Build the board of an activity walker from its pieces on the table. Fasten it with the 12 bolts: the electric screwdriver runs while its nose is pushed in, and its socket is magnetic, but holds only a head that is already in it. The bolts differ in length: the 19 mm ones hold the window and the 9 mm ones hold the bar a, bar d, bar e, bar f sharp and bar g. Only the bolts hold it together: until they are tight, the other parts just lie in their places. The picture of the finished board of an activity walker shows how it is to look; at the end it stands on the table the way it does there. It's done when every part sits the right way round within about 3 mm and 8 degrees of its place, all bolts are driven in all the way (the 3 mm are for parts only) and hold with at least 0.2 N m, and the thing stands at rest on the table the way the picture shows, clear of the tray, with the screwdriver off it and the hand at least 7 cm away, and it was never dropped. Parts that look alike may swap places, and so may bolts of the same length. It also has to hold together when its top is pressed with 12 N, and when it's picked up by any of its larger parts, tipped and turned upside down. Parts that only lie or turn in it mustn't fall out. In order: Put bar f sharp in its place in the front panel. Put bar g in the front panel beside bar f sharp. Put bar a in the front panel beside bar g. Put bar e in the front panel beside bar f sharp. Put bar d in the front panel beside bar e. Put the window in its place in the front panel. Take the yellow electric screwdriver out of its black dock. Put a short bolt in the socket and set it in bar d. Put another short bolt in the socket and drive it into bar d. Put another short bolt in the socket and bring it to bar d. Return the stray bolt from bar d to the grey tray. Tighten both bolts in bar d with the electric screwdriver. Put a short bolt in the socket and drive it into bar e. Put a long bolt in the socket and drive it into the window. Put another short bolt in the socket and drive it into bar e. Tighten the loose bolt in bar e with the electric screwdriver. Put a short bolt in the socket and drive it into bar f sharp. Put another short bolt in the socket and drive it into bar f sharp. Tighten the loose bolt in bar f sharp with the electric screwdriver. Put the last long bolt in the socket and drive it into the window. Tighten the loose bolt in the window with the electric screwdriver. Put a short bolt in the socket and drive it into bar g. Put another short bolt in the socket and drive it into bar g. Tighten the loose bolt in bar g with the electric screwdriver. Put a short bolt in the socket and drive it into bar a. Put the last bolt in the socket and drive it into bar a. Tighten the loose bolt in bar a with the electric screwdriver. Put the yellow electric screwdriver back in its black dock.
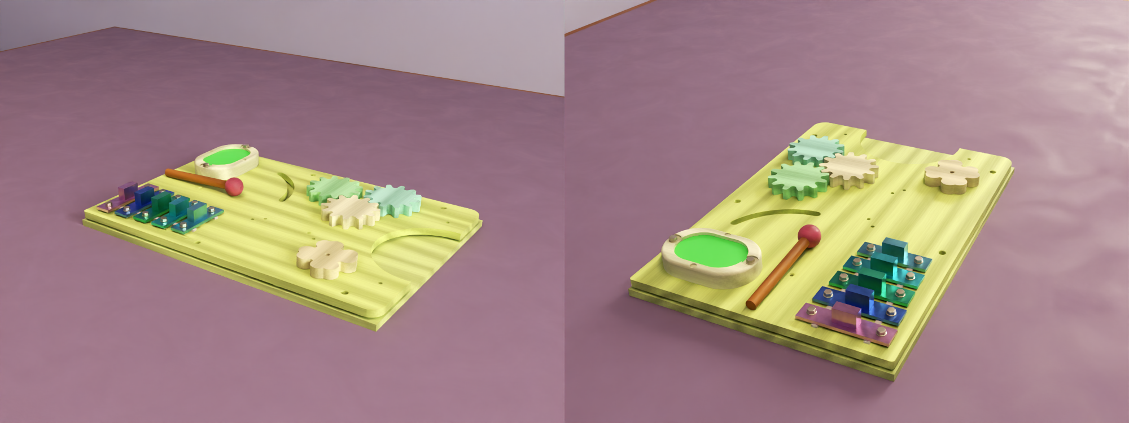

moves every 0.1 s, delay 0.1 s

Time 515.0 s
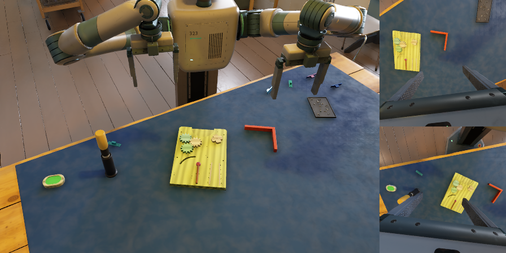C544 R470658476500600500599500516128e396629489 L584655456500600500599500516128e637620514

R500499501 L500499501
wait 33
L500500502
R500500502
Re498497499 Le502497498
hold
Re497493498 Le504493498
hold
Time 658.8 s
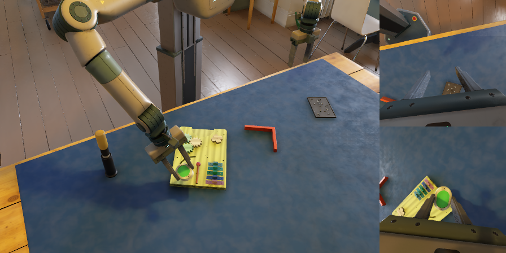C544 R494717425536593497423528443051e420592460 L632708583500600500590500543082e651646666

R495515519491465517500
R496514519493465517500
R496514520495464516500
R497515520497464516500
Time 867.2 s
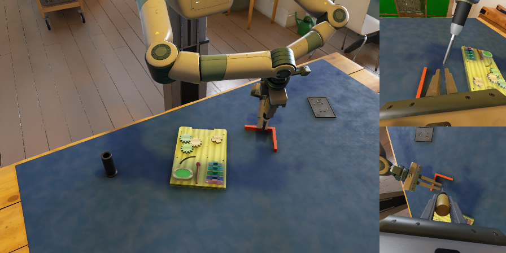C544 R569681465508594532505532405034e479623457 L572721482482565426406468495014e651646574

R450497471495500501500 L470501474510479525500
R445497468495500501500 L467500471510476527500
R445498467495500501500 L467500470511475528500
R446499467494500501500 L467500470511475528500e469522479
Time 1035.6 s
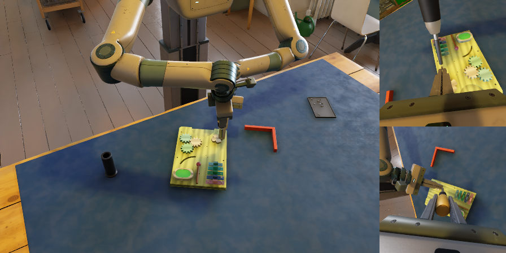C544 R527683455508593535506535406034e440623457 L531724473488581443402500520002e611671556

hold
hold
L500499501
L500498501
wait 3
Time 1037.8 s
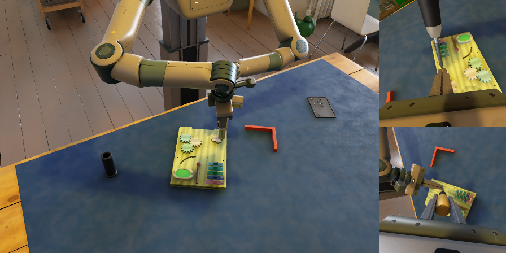C544 R527683455508593535506535406034e440623457 L531723472488581443402500520002e611671555

hold
L500496500
hold
L500497501
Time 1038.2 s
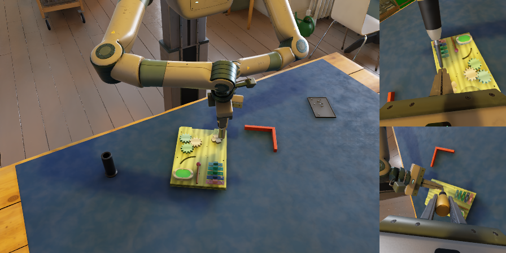C544 R527683455508593535506535406034e440623457 L530722472488581443402500520002e611670555

hold
L500498501
hold
L501498500
L501498499500501499500
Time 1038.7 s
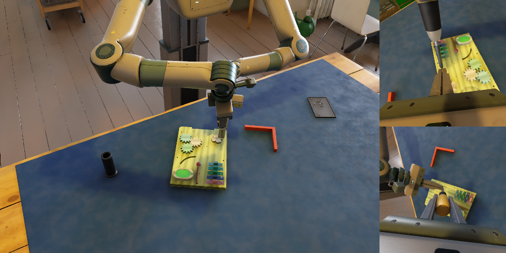C544 R527683455508593535506535406034e440623457 L530722472488581443402500520002e611670555

L502497500
L501497501
L500497502
L499497502
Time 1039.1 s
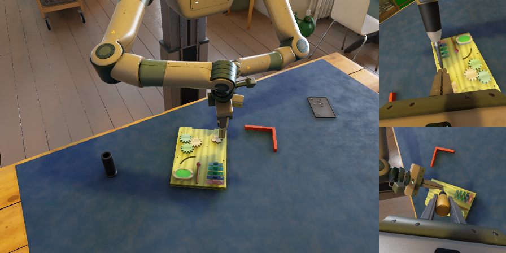C544 R527683455508593535506535406034e440623457 L531721471489582443402501521002e611669554

L499498501
R500499502499502501500 L499498500
R501499502500510504500 L500499500
R501499502501518507500 L501498501
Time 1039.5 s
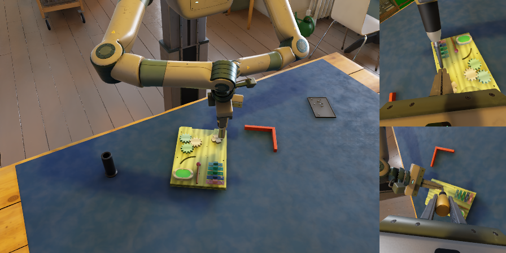C544 R527683455508593535504535406034e441623457 L530721471489582443402501521002e611669554

R501499502502524509500
R501499502502526510500
R500498501502527510500
R500498501502528510500 L500499502
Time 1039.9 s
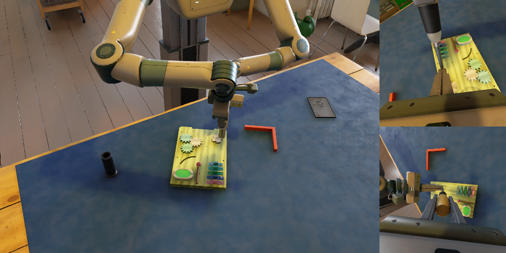C544 R527683456508593535477536409034e441623457 L531721471489581443402501521001e611669554

R500498502502528510500
R501498502502528511500
R501498502502527511500 L501499502
R501498502502527511500
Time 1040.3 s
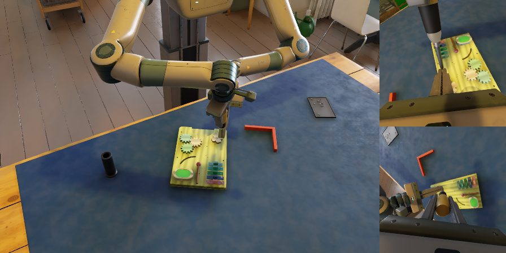C544 R527683456508593535447533422034e441623457 L530721471489581443402501521002e611669554

R500498502502527510500
R500498501502527510500
R500498501502527511500
R500498502502527511500e503496498 L500499501
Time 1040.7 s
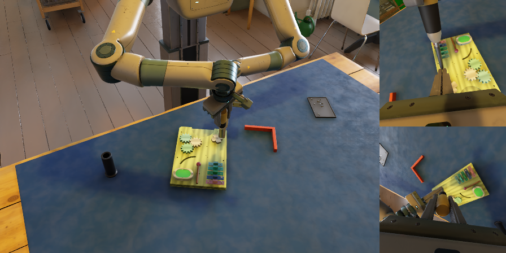C544 R527683456508593535422528443034e441622457 L531721471488581443402501521002e611669554

R500498502502527511500
R500498502502525510500 L501499501
R500498501501518507500
R500498501501510504500
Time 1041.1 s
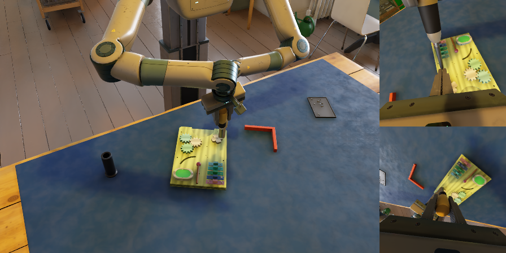C544 R527683456507593535407519469034e441621456 L531721471489581443402501521002e611669554

hold
L500499502
R500498502500500501500
hold
hold
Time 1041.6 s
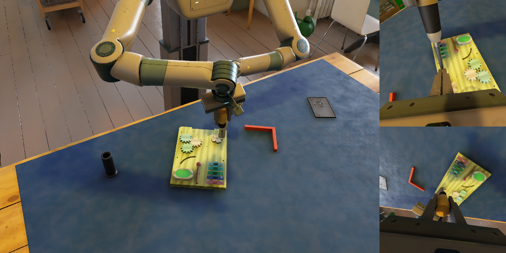C544 R527683456508593535405517475034e441621456 L531721471489581443402501521002e611669554

hold
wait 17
L501500501500499500514
L501500501500499500507
hold
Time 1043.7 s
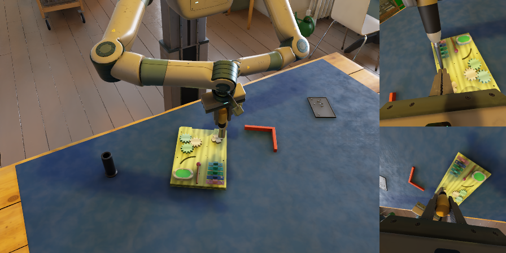C544 R527683456507593535405517475034e441621456 L531721471489581443402501521015e611670554

hold
L500498503
L501495507
R500497500 L506494514501499502505
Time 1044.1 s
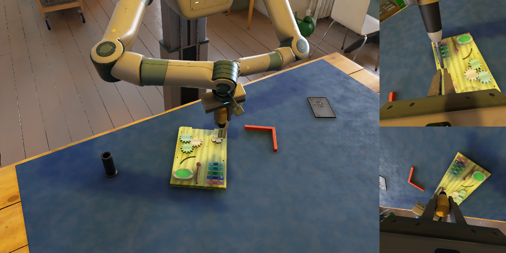C544 R527683456507593535405516475034e441621456 L531721471489581443402501520008e611670554

R499495498499500500500 L518494524503494504500
R496493493497500500500 L531495532505489507500
R492496485492500501500 L543498538508483510500e530506539
R488500477488500502500 L552502541510478512500
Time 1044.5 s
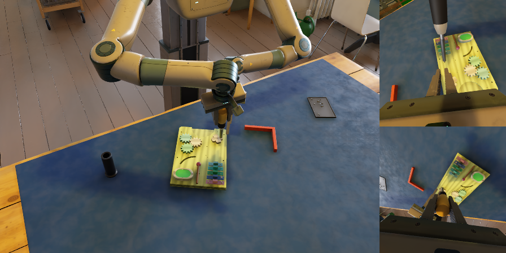C544 R527683455507594534405516475034e441621456 L535720477489583445401497515013e615670558

R485507471484500503500 L557505542512476513500
R483511467482500504500 L561506542512474513500
R483514466482500504500 L562505541512474512500
R484516468483500504500 L561505541511473511500e531497550
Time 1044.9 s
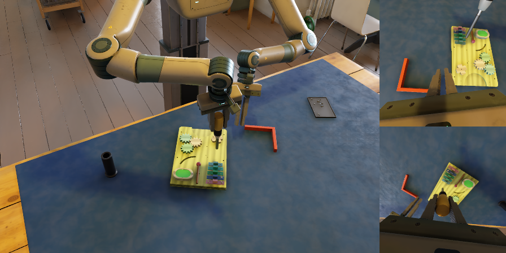C544 R522685446504598519404510473034e438618456 L553721490490587452402483489013e626672574

R486519473486500503500 L560504542511473511500
R489521481489500502500 L560504542511472510500
R492520489493500501500 L560505542511472509500
R496516495 L560506542512472508500
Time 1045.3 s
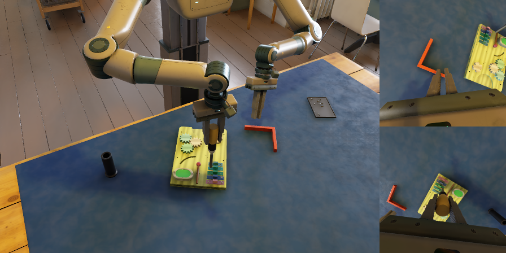C544 R517691436500600503404501472034e435619457 L572723503492592461413474458013e637670590

R498510499 L560505541511472508500e523485545
R499505500 L561504541511472508500
R500501501 L562504540511471507500
L562504541511471506500
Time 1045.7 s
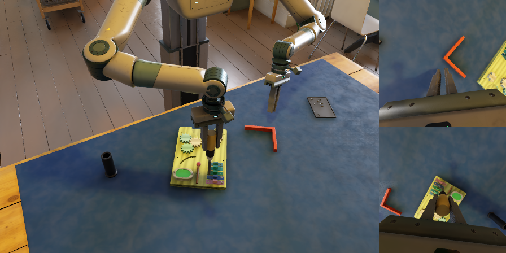C544 R516696435500600499404500472034e435621458 L592725516493595470433474430013e645665606

L562504541511471505500
L561503541510471504500
L561504541510470503500
L561504542510470502500
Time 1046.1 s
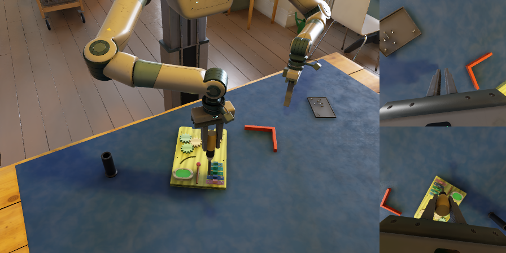C544 R517696435500600499404500472034e435621458 L612726529495598480461480410013e652657619

L561504543510470502500
L561504543510471501500e510477529
L560505541510471501500
L556508538509473500500
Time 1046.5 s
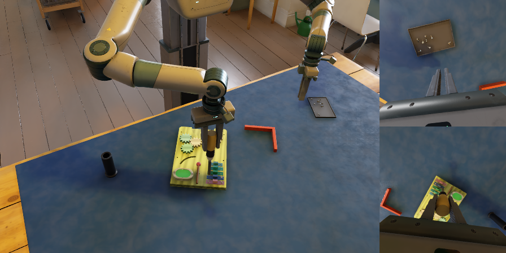C544 R517696435500600499404500472034e435621458 L632728542497599490494490401013e657649630

L547514531508477499500
L535518524506483499500
L520520515503490499500
L509517507
